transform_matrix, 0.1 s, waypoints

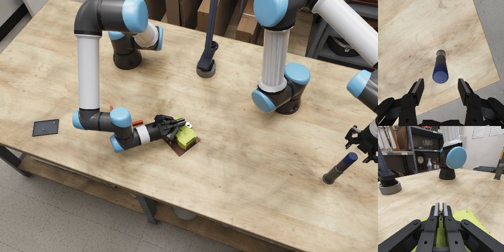R 395 6 101, -70 70 -13, 71 71 -1, 6. L 392 669 266, 0 0 -100, 50 87 0, 62. Camera 1011 281 1221, -47 -18 -86, -34 94 -1
right matrix: -0.085 0.708 -0.701 0.395 0.097 0.706 0.701 0.006 0.992 -0.009 -0.129 0.101; gripper: 0.006
left matrix: -0.865 0.501 -0.001 0.392 0.501 0.865 -0.004 0.669 -0.001 -0.004 -1.000 0.266; gripper: 0.062

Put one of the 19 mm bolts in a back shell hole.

right matrix: -0.085 0.709 -0.701 0.395 0.097 0.706 0.702 0.006 0.992 -0.009 -0.129 0.096; gripper: 0.002
left matrix: -0.865 0.501 -0.002 0.392 0.501 0.866 0.001 0.670 0.002 -0.001 -1.000 0.266
